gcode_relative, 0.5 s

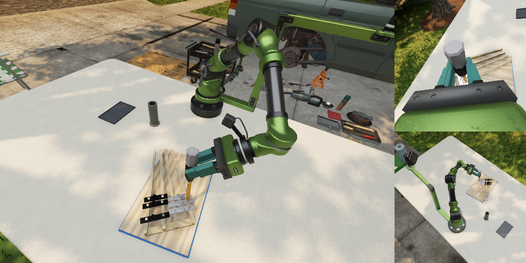R 482 168 182, 46 -74 -49, -88 -47 -10, 29. Camera 721 275 562, -66 -29 -69, -47 88 8

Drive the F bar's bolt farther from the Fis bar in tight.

G91 G1 X0.1 Y-0.1 Z-3.2 A0.0 B0.0 C0.0 S0.4
